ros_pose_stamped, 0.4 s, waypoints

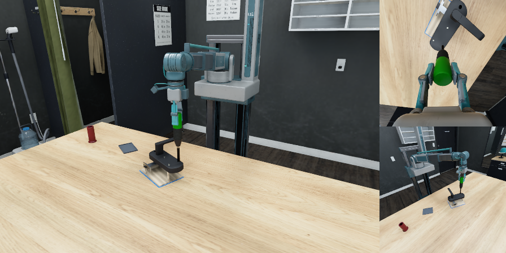R 772 167 1032, 0 0 -100, -96 -26 0, 37. Base. Camera 1584 741 1378, -79 -50 -35, -53 85 -2
pose: {position: {x: 0.7723, y: 0.1672, z: 1.0318}, orientation: {x: -0.795, y: 0.607, z: 0.000, w: 0.002}}
gripper: {position: 0.0370}
base: {forward: 0.0000, left: 0.0000, turn_left: 0.000}

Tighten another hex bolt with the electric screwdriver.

pose: {position: {x: 0.7724, y: 0.1671, z: 1.0278}, orientation: {x: -0.795, y: 0.607, z: 0.001, w: -0.001}}
gripper: {position: 0.0204}
base: {forward: 0.0000, left: 0.0002, turn_left: 0.000}
